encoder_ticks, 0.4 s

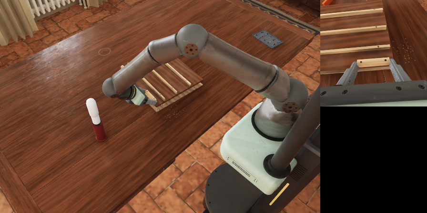R joints -36 57 5 79 -34 82 152, 505 226 61, -8 -70 -71, -99 11 0, 70. Torso joints 489. Base. Camera -114 730 963, 47 -43 -77, -68 -73 0
1644,2701,2100,2947,1662,2979,3779,70,489,0,0,2048

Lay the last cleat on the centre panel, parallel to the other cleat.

1644,2704,2099,2946,1662,2976,3779,60,489,0,0,2048
